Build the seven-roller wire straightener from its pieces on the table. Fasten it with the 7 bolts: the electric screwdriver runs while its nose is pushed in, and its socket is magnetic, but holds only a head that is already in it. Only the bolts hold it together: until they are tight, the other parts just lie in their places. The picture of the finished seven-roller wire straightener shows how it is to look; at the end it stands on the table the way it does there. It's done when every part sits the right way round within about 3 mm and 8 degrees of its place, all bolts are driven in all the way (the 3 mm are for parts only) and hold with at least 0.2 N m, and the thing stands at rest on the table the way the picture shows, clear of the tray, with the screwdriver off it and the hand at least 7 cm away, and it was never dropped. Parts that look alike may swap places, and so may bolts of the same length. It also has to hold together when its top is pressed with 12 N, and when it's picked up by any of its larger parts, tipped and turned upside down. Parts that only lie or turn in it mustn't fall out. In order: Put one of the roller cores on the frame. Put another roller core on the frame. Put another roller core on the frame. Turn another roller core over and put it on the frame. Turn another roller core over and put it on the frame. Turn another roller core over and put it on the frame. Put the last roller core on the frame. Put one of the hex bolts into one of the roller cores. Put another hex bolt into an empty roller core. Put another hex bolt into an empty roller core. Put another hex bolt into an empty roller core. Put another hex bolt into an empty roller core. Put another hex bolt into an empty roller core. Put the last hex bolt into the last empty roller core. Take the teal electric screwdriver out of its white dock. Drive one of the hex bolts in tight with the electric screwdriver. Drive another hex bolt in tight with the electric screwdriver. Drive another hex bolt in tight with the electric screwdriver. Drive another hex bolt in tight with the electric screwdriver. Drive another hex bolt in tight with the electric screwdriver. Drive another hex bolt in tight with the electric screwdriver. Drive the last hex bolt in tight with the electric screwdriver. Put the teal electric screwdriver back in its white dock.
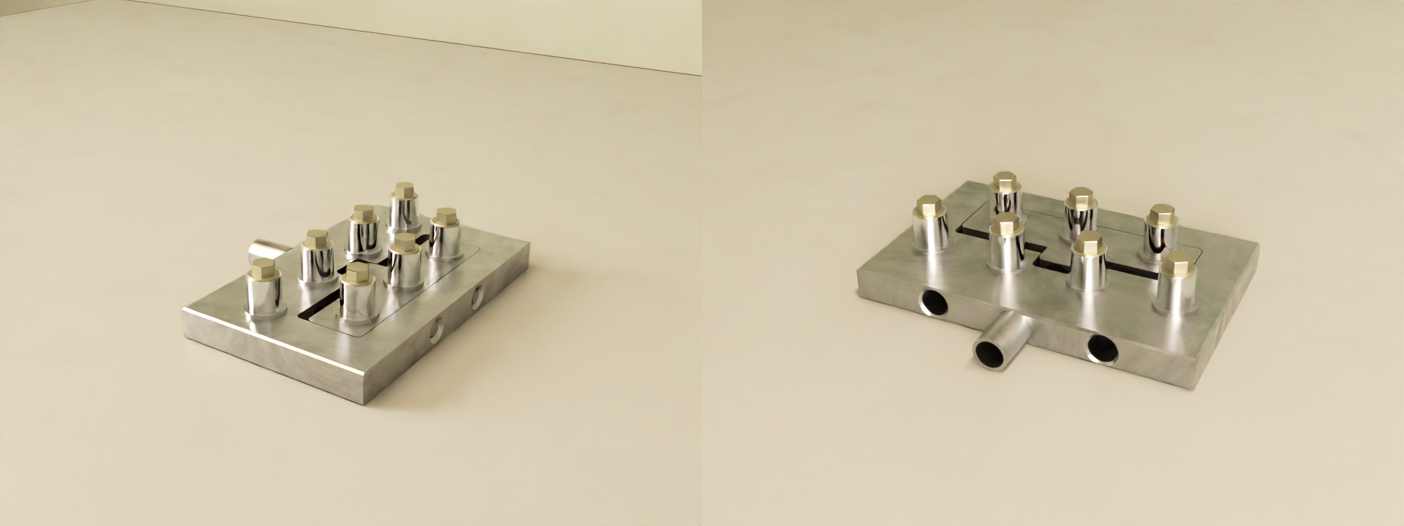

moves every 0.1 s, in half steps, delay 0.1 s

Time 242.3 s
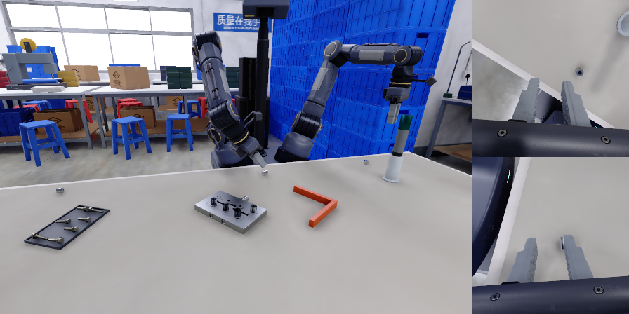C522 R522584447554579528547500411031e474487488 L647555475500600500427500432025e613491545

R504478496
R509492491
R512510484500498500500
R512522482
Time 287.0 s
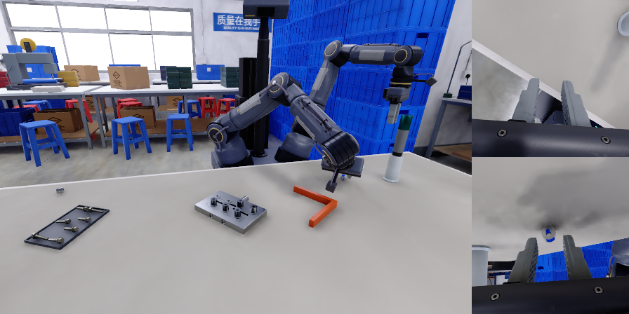C522 R590587435542562566416500554030e541522464 L647555475500600500427499432025e613491545

R498434502496500502500
R498422502496500502500
R498410502494498503500e466464506
R498400500491500505500
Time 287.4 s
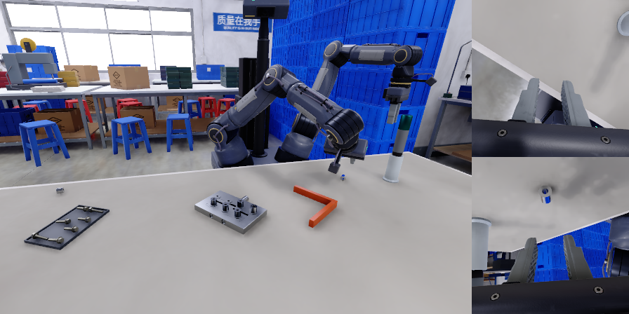C522 R590573435540565565416499554030e536516466 L647555475500600500427499432025e613491545

R498394500489500507500e467466508
R500396504483500510500
R498398502476500515500
R498410504464500522500
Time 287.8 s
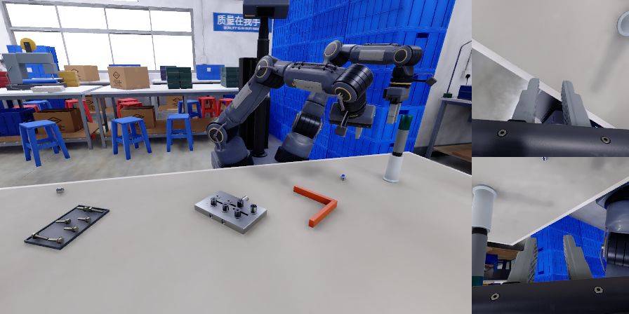C522 R590552435536574557416500554030e529508468 L647555475500600500427499432025e613491545

R496422504453500530500
R498452504446500535500
R498482502442498535500
R500514502440498537500
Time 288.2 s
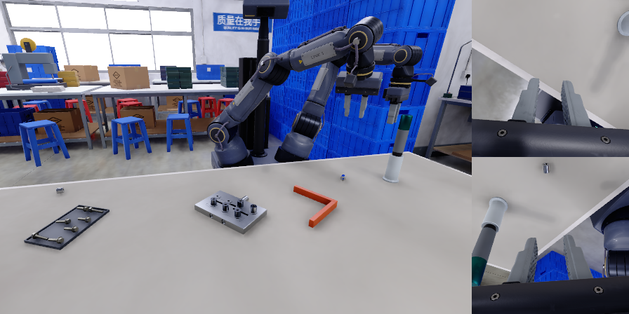C522 R590538436518594528416500554030e532506475 L647555475500600500427500432025e613491545

R500538502438500537500
R500564502442500537500
R496582502446500535500
R494596501451500530500
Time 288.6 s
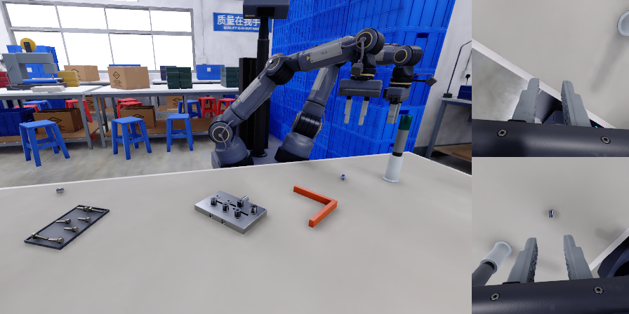C522 R591547436491599487416500554030e541506494 L647555475500600500427499432025e613491545

R494602501457500527500e547548595
R496604498464500522500
R496606498470500520500
R496598500476498515500
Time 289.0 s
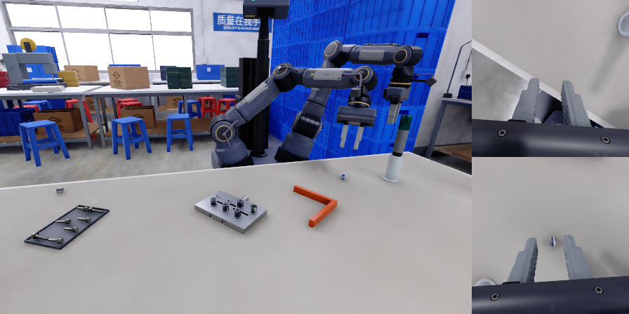C522 R591568436474588459416500554030e550515513 L647555475500600500427499432025e613491545

R498580502481498512500
R500554504487500508500
R500534504491500505500
R498516502
